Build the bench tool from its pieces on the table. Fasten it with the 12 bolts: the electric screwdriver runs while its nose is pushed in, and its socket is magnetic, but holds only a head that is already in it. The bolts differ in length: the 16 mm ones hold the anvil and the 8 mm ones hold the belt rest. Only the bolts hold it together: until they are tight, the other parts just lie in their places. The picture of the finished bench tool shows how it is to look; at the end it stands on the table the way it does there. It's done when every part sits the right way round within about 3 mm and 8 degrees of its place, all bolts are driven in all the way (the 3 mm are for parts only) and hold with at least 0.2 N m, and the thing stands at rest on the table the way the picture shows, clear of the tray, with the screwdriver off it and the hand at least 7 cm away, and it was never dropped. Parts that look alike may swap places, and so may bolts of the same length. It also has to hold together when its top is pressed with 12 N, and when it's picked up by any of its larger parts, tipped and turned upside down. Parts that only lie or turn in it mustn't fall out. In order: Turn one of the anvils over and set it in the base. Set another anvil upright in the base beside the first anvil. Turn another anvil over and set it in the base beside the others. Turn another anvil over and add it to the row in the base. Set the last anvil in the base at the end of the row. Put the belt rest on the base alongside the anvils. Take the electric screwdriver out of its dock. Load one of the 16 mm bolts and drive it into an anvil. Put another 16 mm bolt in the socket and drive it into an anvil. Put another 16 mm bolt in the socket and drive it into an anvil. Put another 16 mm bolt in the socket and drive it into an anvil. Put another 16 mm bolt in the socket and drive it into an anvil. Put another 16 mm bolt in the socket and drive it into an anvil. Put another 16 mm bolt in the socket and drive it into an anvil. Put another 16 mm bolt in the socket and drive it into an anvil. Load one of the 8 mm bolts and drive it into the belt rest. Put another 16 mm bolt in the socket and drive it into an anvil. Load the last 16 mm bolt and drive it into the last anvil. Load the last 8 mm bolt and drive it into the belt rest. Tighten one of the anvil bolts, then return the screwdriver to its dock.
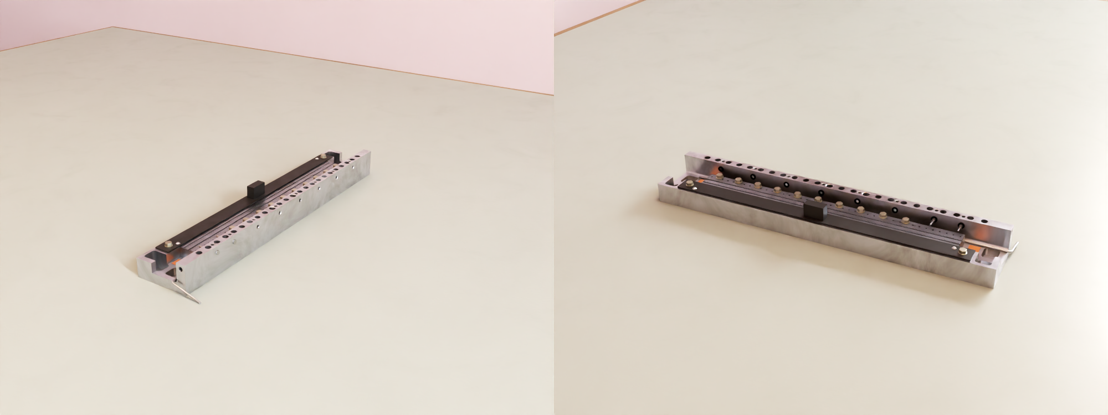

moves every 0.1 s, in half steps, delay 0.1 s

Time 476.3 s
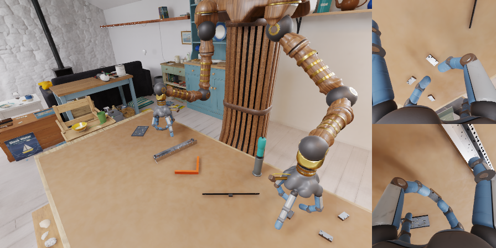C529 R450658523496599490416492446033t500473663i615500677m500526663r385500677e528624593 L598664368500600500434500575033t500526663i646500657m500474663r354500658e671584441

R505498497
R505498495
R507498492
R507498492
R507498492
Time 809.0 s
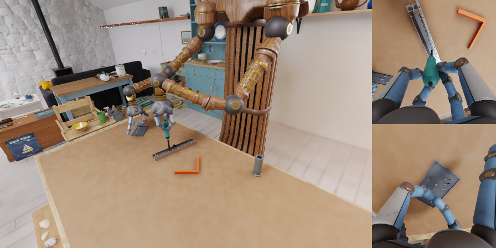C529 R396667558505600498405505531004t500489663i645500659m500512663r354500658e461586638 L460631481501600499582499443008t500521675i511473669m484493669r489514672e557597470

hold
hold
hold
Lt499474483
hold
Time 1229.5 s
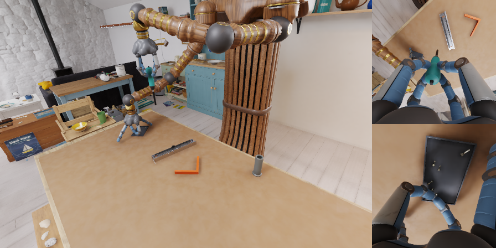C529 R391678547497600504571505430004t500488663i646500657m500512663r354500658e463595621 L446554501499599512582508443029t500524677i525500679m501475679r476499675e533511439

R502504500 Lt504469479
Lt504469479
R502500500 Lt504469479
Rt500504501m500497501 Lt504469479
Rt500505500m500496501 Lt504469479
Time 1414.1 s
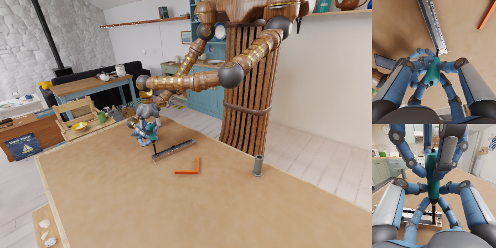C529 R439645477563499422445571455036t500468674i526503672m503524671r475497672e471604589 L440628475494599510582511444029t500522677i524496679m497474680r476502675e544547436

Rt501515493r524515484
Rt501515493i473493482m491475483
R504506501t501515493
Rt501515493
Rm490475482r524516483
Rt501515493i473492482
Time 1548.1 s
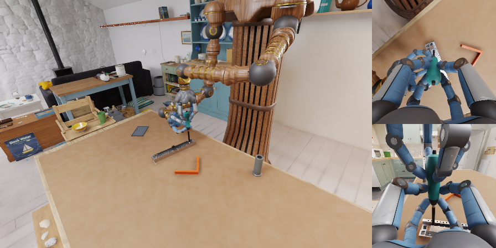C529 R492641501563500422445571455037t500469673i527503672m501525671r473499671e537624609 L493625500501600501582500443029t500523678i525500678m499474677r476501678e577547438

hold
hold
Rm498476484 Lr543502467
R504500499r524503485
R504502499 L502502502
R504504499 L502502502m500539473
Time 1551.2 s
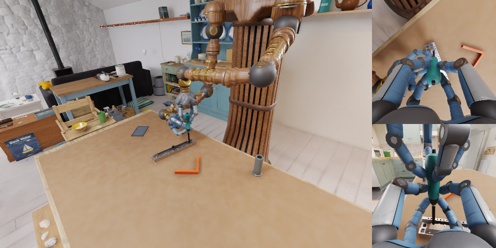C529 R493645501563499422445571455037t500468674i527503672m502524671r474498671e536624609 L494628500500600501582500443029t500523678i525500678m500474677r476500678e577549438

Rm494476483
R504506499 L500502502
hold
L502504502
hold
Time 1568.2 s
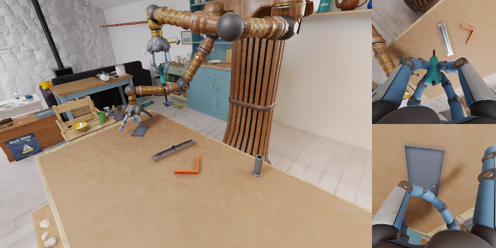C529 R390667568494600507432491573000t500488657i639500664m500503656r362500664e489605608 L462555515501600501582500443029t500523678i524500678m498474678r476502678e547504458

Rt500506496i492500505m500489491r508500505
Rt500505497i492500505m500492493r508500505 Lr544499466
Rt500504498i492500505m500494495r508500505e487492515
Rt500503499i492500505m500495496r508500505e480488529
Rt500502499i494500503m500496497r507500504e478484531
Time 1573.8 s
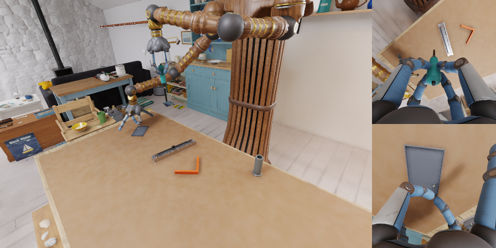C529 R390667568494600507432491573005t500488663i646500657m500512663r354500657e472588634 L462555515501600501582500443029t500523678i524500678m498474678r476502678e547504458

R502530500
R502534502
R504530501498498502500e498500490
R506522499
R504516501 Lr545499466
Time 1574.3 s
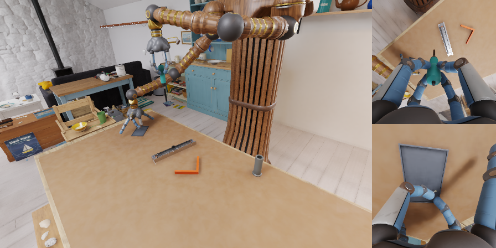C529 R390676568494600506432491572005t500488663i646500657m500512663r354500657e473590632 L462555515501600501582500443029t500523678i524500678m498474678r476502678e547504458

R504514499500500500500
R504508499
R504506499
R502504502
hold
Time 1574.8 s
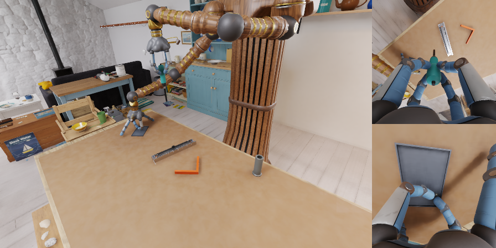C529 R390679568494600506432491572005t500488663i646500657m500512663r354500657e473590631 L462555515501600501582500443029t500523678i524500678m498474678r476501678e547504458

hold
Rt500504500m500496500
R504498499t500505500m500495500
Rt500505500m500495500
Rt500501499i499500501m500497498r502500501
Rt500502499i496500504m500497498r504500503
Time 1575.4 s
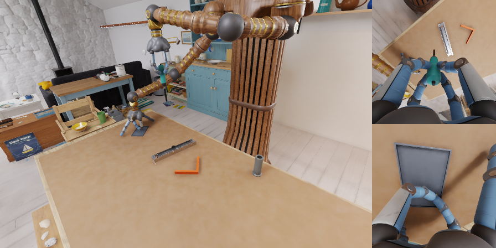C529 R390680568494600506432491572000t500492663i646500657m500509664r354500657e473590631 L462555515501600501582500443029t500523678i524500678m498474678r476501678e547504458

Ri494500505r505500505
Rt500502499i496500504m500497498
Rr505500504
R502496500500502500500i498500502r502500502
R502496500500506500500i499500501r501500501
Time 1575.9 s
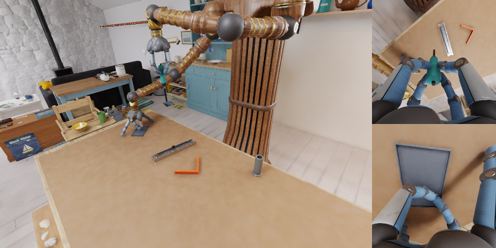C529 R390680568494600506432491572000t500492663i641500662m500509663r360500662e473590631 L462555515501600501582500443029t500523678i524500678m498474678r476501678e547504458

R502496500498510500500i500500499r501500501
R502496500498516500500r499500499
R502496500498522500500i501500499
R502496498498528498500
R502496498498532498500r501500500
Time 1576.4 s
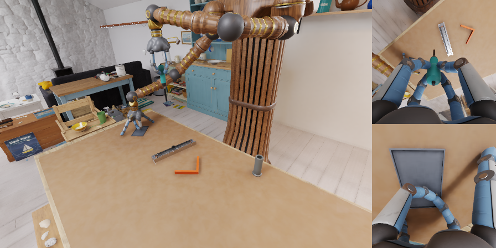C529 R390679568495600506441492581000t500492663i637500666m500509663r360500663e474591630 L462555515501600501582500443029t500523678i524500678m498474678r476501678e547504458

R502498498498534500500r502500501
R502498500496534501500r503500502e496500489 Lr545500465
R502498500496534501500
R500496500498534498500
R503498497498534498500
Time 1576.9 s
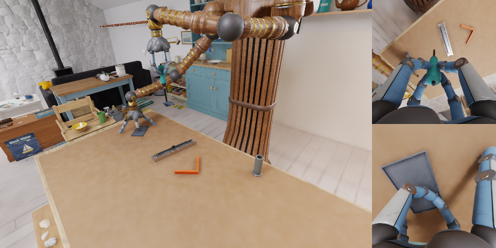C529 R390679567497600504470496595000t500493663i638500665m500508663r362500664e474592628 L462555515501600501582500443029t500523678i524500678m498474678r476502678e547504458

R502498498496534501500
R502498500496530501500
R502496500498528500500
R502496500498524500500e492494491
R502496500498518500500
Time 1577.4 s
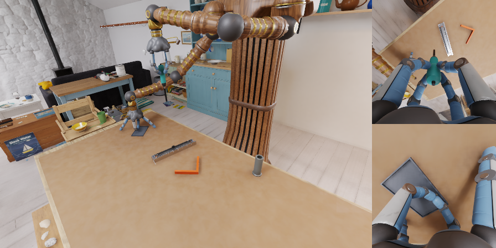C529 R390679567499600501500499600000t500493663i638500665m500508663r363500664e476594625 L462555515501600501582500443029t500523678i524500678m498474678r476502678e547504458

R500496500498514500500 Li459497470
R502498498498510498500
R502498498500506500500
R500496500
R500496500
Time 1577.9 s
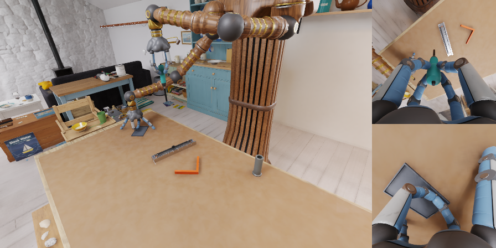C529 R389679566500600500513500599000t500493663i638500665m500508663r363500664e475594625 L462555515501600501582500443029t500523678i524499678m498474678r476502678e547504458

R498496500
R498498500
Lt500470481
R502496502 Lr545499465
hold
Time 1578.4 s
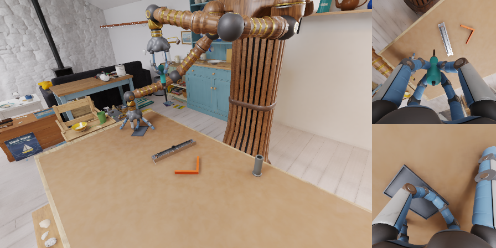C529 R388679566500600500513500599000t500493663i638500665m500508663r363500664e475593624 L462555515501600501582500443029t500523678i524499678m498474678r476502678e547504458

Lm501541471
hold
Li459498471
hold
Lm500541471
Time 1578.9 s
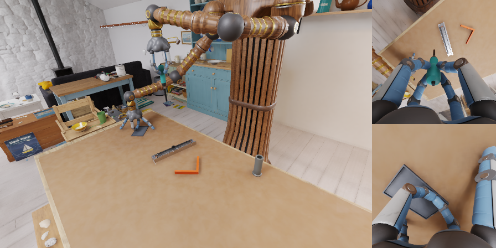C529 R388679566500600500513500599000t500493663i638500665m500508663r363500664e475593624 L462555515501600501582500443029t500523678i524499678m498474678r476501678e547504458

R504494499r499500500
R504488499i504500497r499500499
R504486501m500498499r499500499
R504486501r498500498
R504486499i502500498r494500495
R504484499
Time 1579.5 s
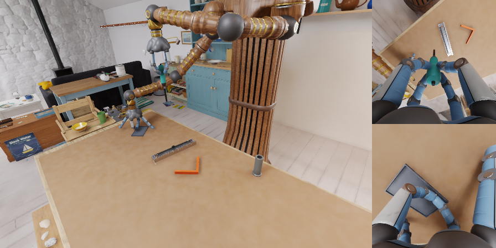C529 R388677566500600500513500599000t500493663i641500662m500508663r365500667e475593625 L462555515501600501582500443029t500523678i524499678m498474678r476501678e547504458

R502484502
R502482502i498500501
R502480502
R502476502i499500501
R504472501
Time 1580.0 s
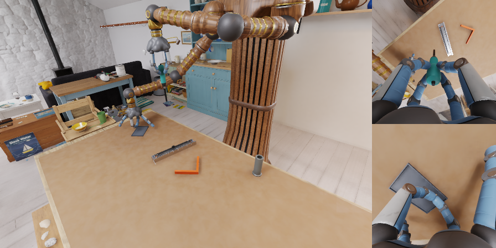C529 R388673566500600500513500599000t500493663i640500662m500508663r361500664e475593626 L462555515501600501582500443029t500523678i524499678m498474678r476501678e547504458

R504470499
R504470499
R502480500e486488501 Lr545500465
R502490500
hold
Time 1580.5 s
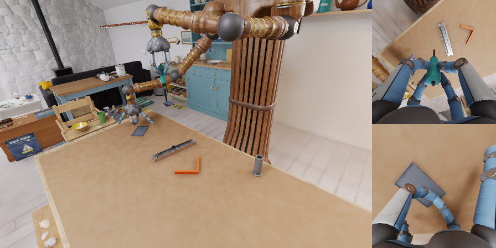C529 R388667566499600500513500599000t500493663i641500662m500508663r361500664e474592628 L462555515501600501582500443029t500523678i524499678m498474678r476501678e547504458

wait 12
Lt500471481
hold
hold
hold
hold
hold
hold
hold
hold
hold
Rm501499499
R504490501
R504476501
R506464499497496497500
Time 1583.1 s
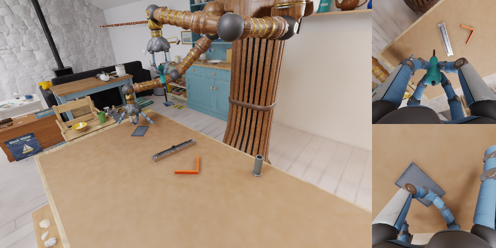C529 R388666566500600500513500599000t500493663i641500662m500508663r361500664e474592628 L462555515501600501582500443029t500523678i524499678m498474678r476501678e547504458

R513454495491486494500
R527456490482472492500m500498499
R539468482472458485500
R546476476466450483500e497494513
R548480476462448484500r496500497
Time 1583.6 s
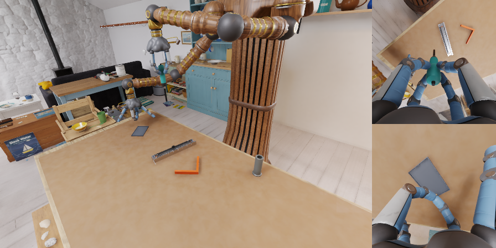C529 R394656564508599488493512599000t500493663i641500662m501508663r361500664e475592631 L462555515501600501582500443029t500523678i524499678m498474678r476501678e547504458

R550482475458448486500
R550482477455448489500
R552480477451450492500
R552480475450452494500
R552482475449456499500e508506498
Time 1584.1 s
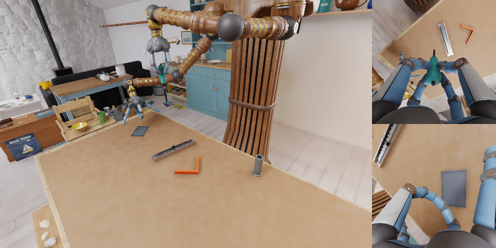C529 R407651556530587461452550572000t500493663i641500662m501507663r357500661e478594635 L462555515501600501582500443029t500523678i524499678m498474678r476501678e547504458

R550482475447458501500m499499499
R550482477444460504500
R550482475442464504500
R550482473442468506500 Lr545499465
R550480475441470510500
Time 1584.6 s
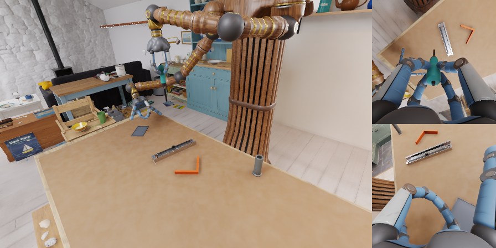C529 R421645549548561438432571517000t500493663i641500662m500508663r357500661e483599634 L462555515501600501582500443029t500523678i524499678m498474678r476501678e547504458

R550480475439474513500
R550482475437478513500
R552484475435480514500
R551486473436484516500m500498499e515518476
R553486472436490516500
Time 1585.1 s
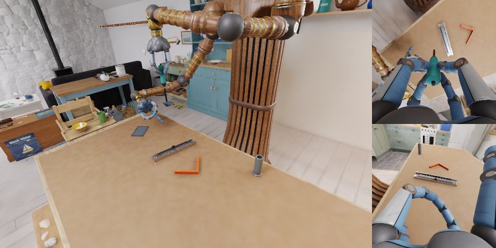C529 R434639541559527424426554461000t500493663i641500662m500508663r357500661e490605628 L462555515501600501582500443029t500523678i524499678m498474678r476501678e547504458

R553484472436494516500
R557482468436498516500
R559482461438500517500
R559482453453500512500
R556482445475500505500
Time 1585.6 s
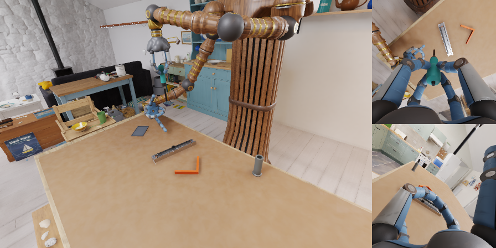C529 R448634532562490422423509437000t500493663i640500662m500507663r357500661e500612621 L462555515501600501582500443029t500523678i524499678m498474678r476501678e547504458

R552486446e527512484
R545488454
R533490464
R527492472
R517494484
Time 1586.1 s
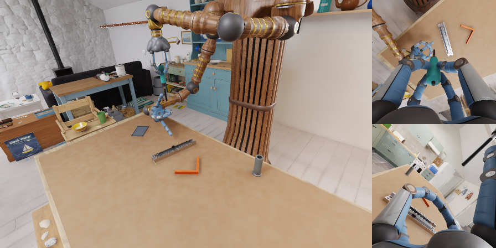C529 R461630519562483424423500437000t500493663i640500662m500507663r357500661e509616616 L462555515501600501582500443029t500523678i524499678m498474678r476501678e547504458

R509498494
hold
hold
hold
hold
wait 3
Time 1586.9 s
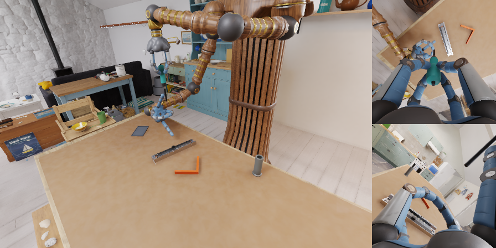C529 R462630517562483424422500437000t500493663i640500662m500507663r357500661e510617615 L462555515501600501582500443029t500523678i524499678m498474678r476501678e547504458

hold
Rm501498499
hold
hold
hold
Lm500541470
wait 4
Rm500499498 L504500499
L504514499
L504532499500502500500
L502546502t500471482
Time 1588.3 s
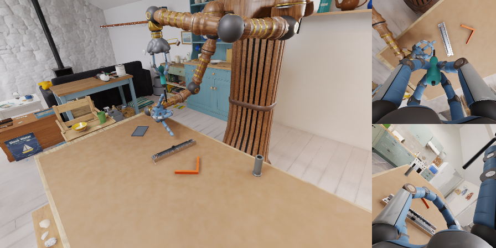C529 R462630517562483424422500437000t500493663i640500662m500508663r357500661e510617615 L462558515501600501582500443029t500523678i524499678m498474678r476501678e547505458

L502550502
L504548501500502500500e500526500
Re492498502 L504542499
L504532499
L504522499500502502500
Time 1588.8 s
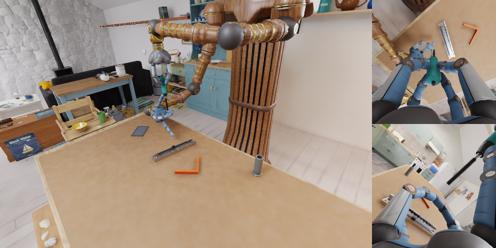C529 R462630517562483424422500437000t500493663i640500662m500508663r357500661e511618616 L461571515501600501581499441029t500523678i524499678m498474678r476501678e547512457

L504518501
L502506500
hold
L504498499
hold
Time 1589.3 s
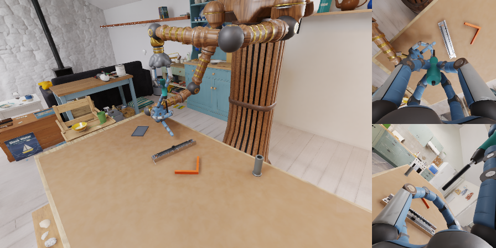C529 R462630517562483424422500437000t500493663i640500662m500508663r357500661e510617616 L461575515501600501581500441029t500523678i524499678m498474678r476501678e548514457

Lt500471481
hold
hold
Rm499498499 Li460498471
hold
hold
Rm500498499
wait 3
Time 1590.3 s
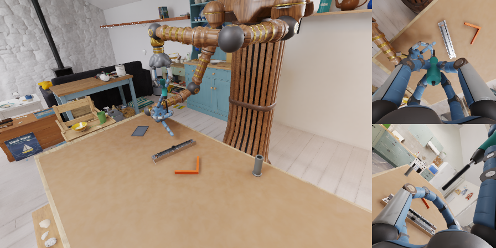C529 R462630517562483424422500437000t500493663i640500662m500508663r357500661e510617616 L461575515501600501581500441029t500523678i524499678m498474678r476501678e548514457

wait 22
R504496499 Lr545500464
R503492495
R504488491500500498500
R504486491
R502486491500502498500
R503488495
